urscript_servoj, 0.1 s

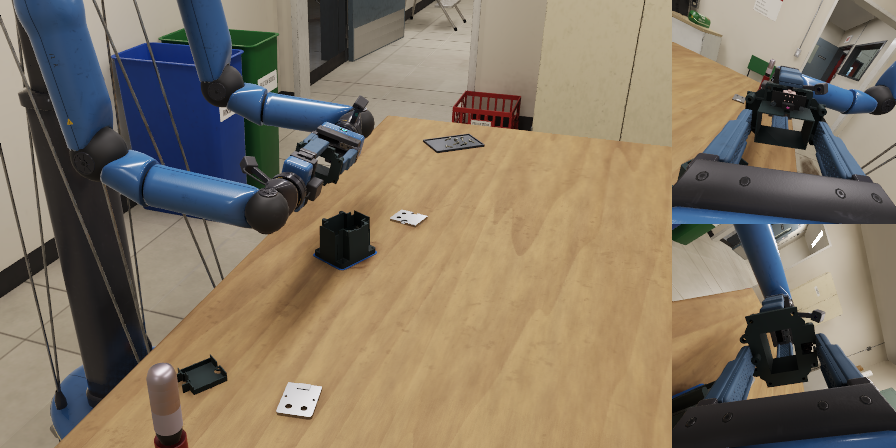R joints -5 1 82 91 -85 8, 434 39 204, -1 100 0, 26 0 96, 74. L joints 14 2 80 88 -103 97, 432 78 199, 1 -100 0, -97 -1 26, 76. Torso joints 737. Base. Camera 942 -1146 737, -33 83 -46, 93 36 -2
servoj([-0.0845, 0.0230, 1.4291, 1.5846, -1.4882, 0.1478]) # right
rq_move(54) # right
servoj([0.2362, 0.0390, 1.3924, 1.5438, -1.8012, 1.6921]) # left
rq_move(49) # left
set_torso([0.737])
set_base([0.000, 0.000, 0.0000])

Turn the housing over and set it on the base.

servoj([-0.0738, 0.0176, 1.4345, 1.5843, -1.4902, 0.1479]) # right
rq_move(80) # right
servoj([0.2499, 0.0420, 1.3879, 1.5415, -1.8146, 1.6902]) # left
set_base([0.000, 0.000, -0.0001])
